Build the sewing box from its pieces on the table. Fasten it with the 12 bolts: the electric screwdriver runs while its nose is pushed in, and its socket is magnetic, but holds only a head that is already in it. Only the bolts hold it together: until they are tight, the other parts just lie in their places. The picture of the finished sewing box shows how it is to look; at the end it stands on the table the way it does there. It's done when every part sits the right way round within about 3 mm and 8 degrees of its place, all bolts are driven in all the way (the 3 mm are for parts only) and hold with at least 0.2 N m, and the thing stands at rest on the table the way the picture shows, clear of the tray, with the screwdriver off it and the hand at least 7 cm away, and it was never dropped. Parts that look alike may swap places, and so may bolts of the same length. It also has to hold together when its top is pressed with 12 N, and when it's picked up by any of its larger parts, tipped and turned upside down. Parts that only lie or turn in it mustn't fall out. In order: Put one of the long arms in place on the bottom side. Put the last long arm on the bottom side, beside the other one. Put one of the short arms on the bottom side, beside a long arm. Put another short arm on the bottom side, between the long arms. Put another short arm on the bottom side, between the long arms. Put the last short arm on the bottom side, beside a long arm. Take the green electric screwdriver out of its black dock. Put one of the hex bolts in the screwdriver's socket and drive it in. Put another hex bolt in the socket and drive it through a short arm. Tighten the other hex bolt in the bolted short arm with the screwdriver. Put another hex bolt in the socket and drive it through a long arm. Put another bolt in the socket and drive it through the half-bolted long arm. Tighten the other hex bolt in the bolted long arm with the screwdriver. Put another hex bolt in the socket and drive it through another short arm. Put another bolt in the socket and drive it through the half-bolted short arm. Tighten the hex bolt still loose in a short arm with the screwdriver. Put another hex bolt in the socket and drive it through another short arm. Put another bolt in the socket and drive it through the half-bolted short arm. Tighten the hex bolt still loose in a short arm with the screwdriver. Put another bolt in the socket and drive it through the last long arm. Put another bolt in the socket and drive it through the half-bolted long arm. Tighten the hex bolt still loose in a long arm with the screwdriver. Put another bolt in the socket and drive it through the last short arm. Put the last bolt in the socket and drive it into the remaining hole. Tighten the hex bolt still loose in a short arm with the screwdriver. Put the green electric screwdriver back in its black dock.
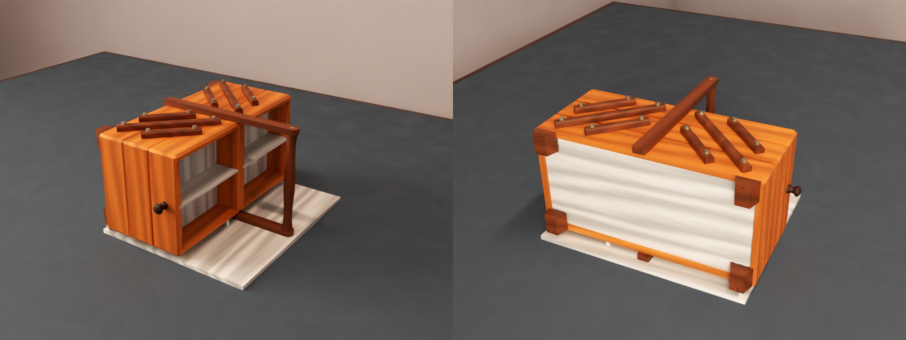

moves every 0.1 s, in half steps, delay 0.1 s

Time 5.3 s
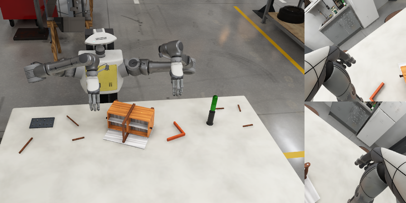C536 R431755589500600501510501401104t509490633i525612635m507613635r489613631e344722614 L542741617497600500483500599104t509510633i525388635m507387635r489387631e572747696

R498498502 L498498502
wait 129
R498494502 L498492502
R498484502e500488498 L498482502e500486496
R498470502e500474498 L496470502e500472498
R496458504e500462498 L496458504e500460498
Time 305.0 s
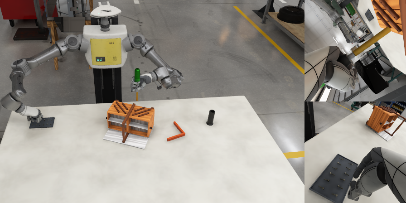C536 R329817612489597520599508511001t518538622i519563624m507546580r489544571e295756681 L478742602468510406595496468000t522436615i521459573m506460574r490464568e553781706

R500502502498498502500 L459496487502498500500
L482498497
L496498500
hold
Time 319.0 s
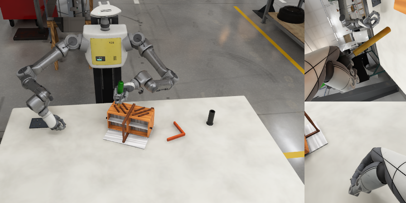C536 R382813604551569551527543414000t519546623i519557624m507547575r489545566e303768677 L460754578487541410599515492000t522436615i522459573m505460574r490464568e540769685

R555488486515558485500e501516508 L452522431533478514500m500491488
R555488486513558483500 L454522433531480516500
R555486488511558481500 L454522433529478518500
R555486490509558479500 L454524431529478518500i500492487
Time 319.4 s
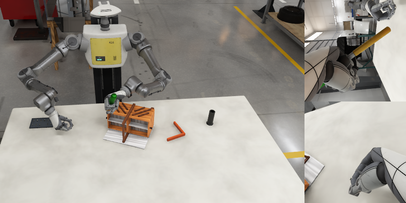C536 R394810600574558533499551414000t519546623i519557624m507547575r489545566e303772680 L452761564493558419596526510000t522436615i522459573m506460574r490464568e525763674

R555484490507556478500 L454524431529478520500m501492488
R553486489505554480500 L454522433527480520500
R553488491503552480500 L458520437523482518500r500489491
R542490495501540484500 L469514456515484513500
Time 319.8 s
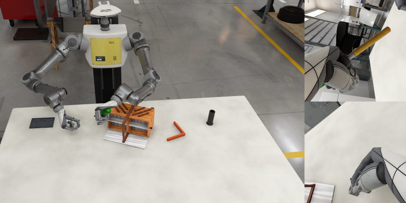C536 R406807595589545502473557422000t519546623i519557624m507547575r489545566e309784683 L442768549494573432589535529000t522436615i521459573m506460574r490464568e505757665

R526494498499524490500 L481508479507490509500
R512496501498510496500 L494498494502496504500
Lr499489491
R502498502 L500496504500498500500
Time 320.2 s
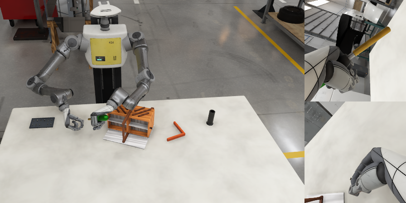C536 R410806594591541492468558425000t519546623i519557624m507547575r489545566e312789684 L440770546494575434586537535000t522436615i521459573m506460574r490464568e500755664

hold
L502494506
hold
hold
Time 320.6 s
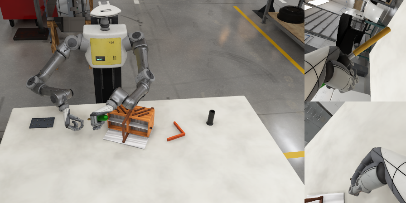C536 R410806594591540492468558425000t519546623i519557624m507547575r489545566e312790684 L440770546494575434586537535000t522436615i521459573m506460574r490464568e500755664

L502496504m500492487
hold
hold
Lr498489491
hold
hold
hold
Lm500491488
hold
Li501493486
Lr499489491
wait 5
Lr500489491
R504492500 L499500508
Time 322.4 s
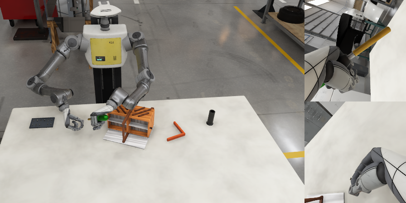C536 R410806594591541492468558425000t519546623i519557624m507547575r489545566e312790684 L440770546494575434586537535000t522436615i522459573m506460573r490464568e500755664

R506486496 L497504512
R513474489 L493514518
R517462483 L489524521498500500500
R519456481 L486532523
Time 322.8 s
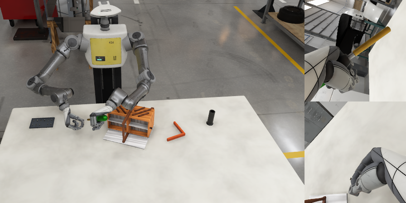C536 R412800590591541492468558425000t519546623i519557624m507547575r489545566e314787680 L437775549495574433586538535000t522436615i522459573m506460573r490464568e501758665

R519458481 L486534525
R517468487 L484532525r499489491
R511480493 L484528523
R504490498 L489520519500500500500
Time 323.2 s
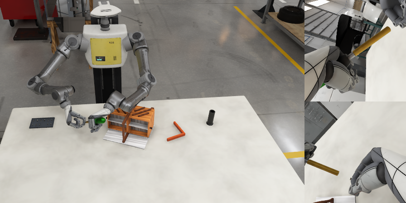C536 R415795588591541492468558425000t519546623i519557624m507547575r489545566e317784675 L434782553495574433586538535000t522436615i522459573m506460573r490464568e503764667

L495508514
R502496502
Lr498489491
L502496504
hold
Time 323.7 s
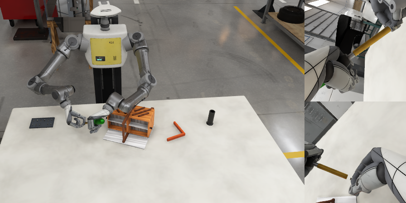C536 R415794587591540492468558425000t519546623i519557624m507547575r489545566e318784675 L433784554495574433586538535000t522436615i521459573m506460573r490464568e503766667

Li500492487
hold
hold
hold
hold
hold
Lr499489491
hold
hold
hold
Lr500489491
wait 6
R500496502500502502500
R502490502493508508500
R504484504487512513500 Lr499489491
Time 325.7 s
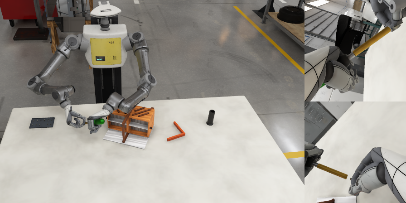C536 R415794587590542491466557425000t519546623i519557624m507547575r489545566e318784675 L433784554495574433586538535000t522436615i521459573m506460573r490464568e503766667

R506486504485514515500
R506492502487514513500
R504496502493508508500
hold
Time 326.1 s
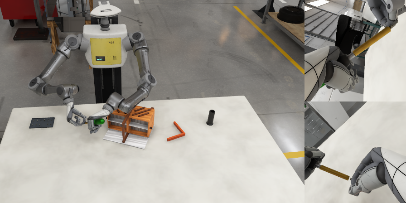C536 R415792586584549478454546424000t519546623i519557624m507547575r489545566e321786674 L433784554495574433586538535000t522436615i521459573m506460573r490464568e503766667

Li501493486
hold
Lr498489492
Ri500498500
hold
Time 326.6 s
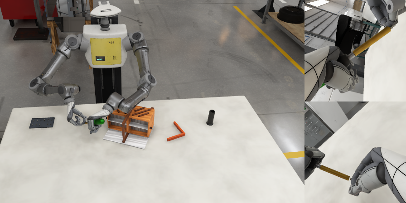C536 R415793586584549478453546424000t519546623i519557624m507547575r489545566e321786674 L433784554495574433586538535000t522436615i522459573m506460573r490464568e503766667

hold
R504496502t500503499 Lr499489491
R504494500i500497499
R504494500
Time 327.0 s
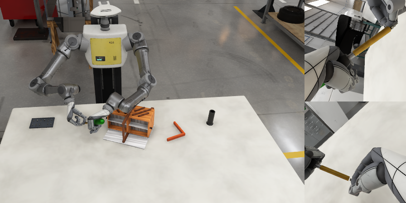C536 R415792586584549478453546424000t519546623i519557624m507547575r489545566e321786674 L433784554495574433586538535000t522436615i522459573m506460574r490464568e503766667

R504496502
R504496504496504502500
R504496504491510507500
R504496502496506506500
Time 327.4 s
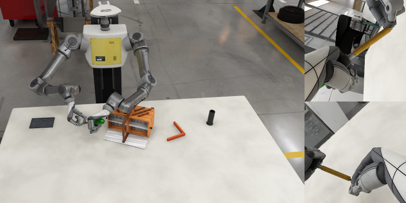C536 R415792585582551473450542425000t519546623i519557625m507547575r489545566e322787674 L433784554494574433586538535000t522436615i522459573m506460574r490464568e503766667

R502498500506492494500i501497498e492488493
R500498500513486487500
R500496502511488487500
hold
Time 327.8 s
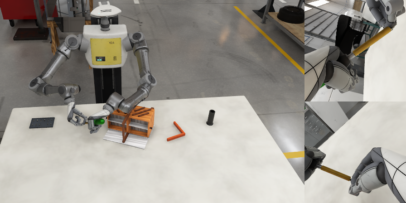C536 R416792586587546482458550425000t519546623i520557624m507547575r489545566e320785673 L433784554494574433586538535000t522436615i522459573m506460574r490464568e503766667

R504498502498502502500
R504498502493506508500 Lr500490491
R504498502493506508500 L502496504500498500500
R504498502496504504500
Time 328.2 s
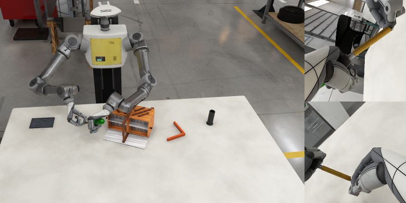C536 R416792585585548479454547424000t519546623i520557624m507547575r489545566e321785673 L434784554495574433586538535000t522436615i522459573m506460573r490464568e503766667

R502498500498502502500 Li500492487
R500498500i500497499
R500498500
Rt501504498
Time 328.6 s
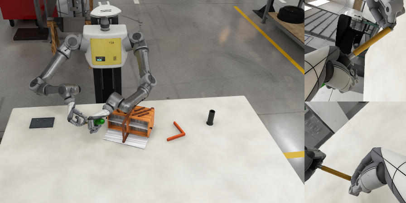C536 R415792585584549478453546424000t519546623i520557624m507547575r489545566e321786673 L433784554495574433586538535000t522436615i522459573m506460573r490464568e503766667

R500496502
R500494504498502502500
R500494504496506506500 Lr499489491
R504494506491508509500
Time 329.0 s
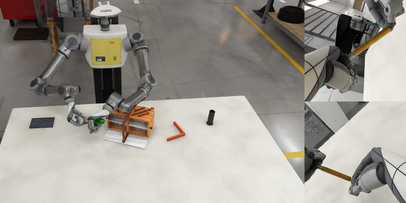C536 R415792585583550475451544425000t519546623i519557624m507547575r489545566e321786673 L433784554495574433586538535000t522436615i522459573m506460573r490464568e503766667

R505494508489512511500
R506498506
R506500502502498498500
R502502498511488489500
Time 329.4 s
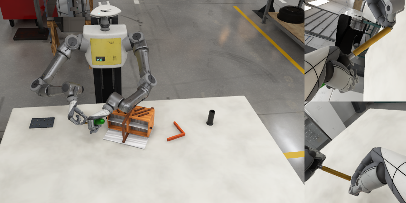C536 R415792585580553470446539425000t519546623i519558624m507547575r489545566e323787673 L433784554495574433586538535000t522436615i522459573m506460573r490464568e503766667

R498500496515482483500t501503499e482480499
R498500498515482483500
R498496500513484485500
R500496502507492492500 Lr498490491
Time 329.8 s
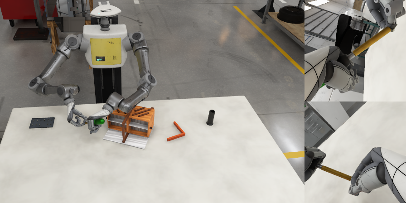C536 R416792585588544486461553425000t519546623i519558625m507547575r489545566e319784673 L433784554495574433586538535000t522436615i522459573m506460573r490464568e503766667

R500496504498502504500
R500498506491510509500
R501500508489512511500
R499502508491508507500
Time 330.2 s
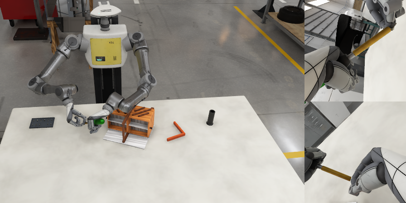C536 R415792586585548480455548425000t519546623i519558625m507547575r489545566e320785673 L433784554495574433586538535000t522436615i521459573m506460573r489464568e503766667

R499502508496504504500
R497502508 Lr499489491
hold
Lr500489491
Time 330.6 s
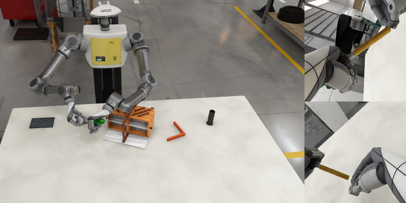C536 R414793586584549477453546425000t519546623i519558625m507547575r489545566e320786674 L433784554495574433586538535000t522436615i521459573m506460573r489464568e503766667

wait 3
R502498502
Li501493486
hold
hold
Ri501496498
hold
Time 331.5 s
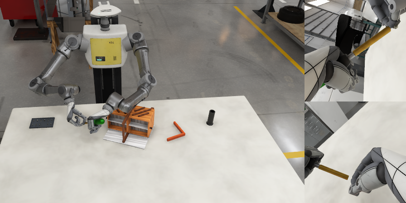C536 R414793586584549477453546424000t519546623i519558624m507547575r489545566e320786674 L433784554495574433586538535000t522436615i522459573m506460573r490464568e503766667

hold
hold
Rt501503499
Rt501503499 Lr498489491
